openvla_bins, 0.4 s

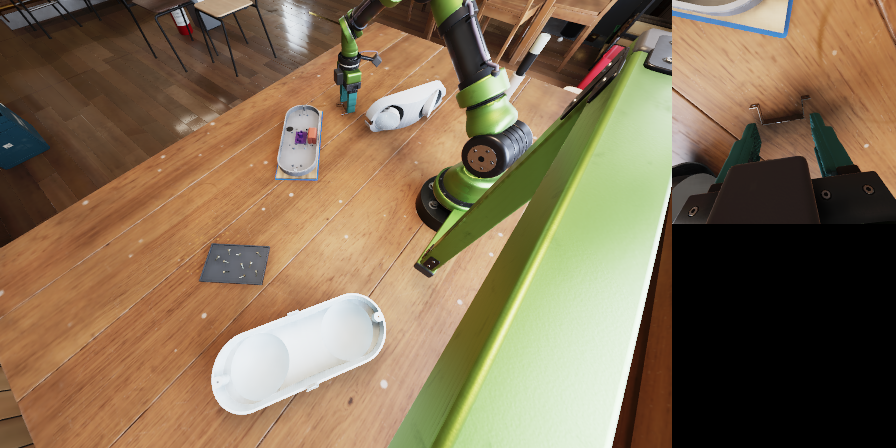R 41 -433 804, 0 48 88, -34 -83 45, 58. Camera 527, 0 -47 -88

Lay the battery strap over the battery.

130 115 108 123 111 136 157
